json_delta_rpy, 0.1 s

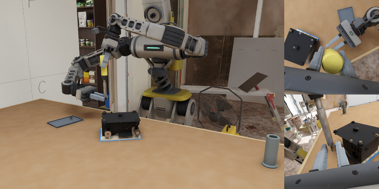R 381 -129 127, -15 97 -18, 99 15 0, 20. L 385 -123 289, 26 -22 -94, -65 -76 0, 34. Base. Camera 1280 602 418, -84 -48 -23, -50 87 0

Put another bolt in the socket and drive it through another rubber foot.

{"right": {"position": {"x": 1.4, "y": -9.0, "z": 1.9}, "rotation": {"roll": -1.4, "pitch": 2.4, "yaw": -0.8}}, "left": {"position": {"x": -0.7, "y": 1.7, "z": -0.2}, "grip": 0.22}}
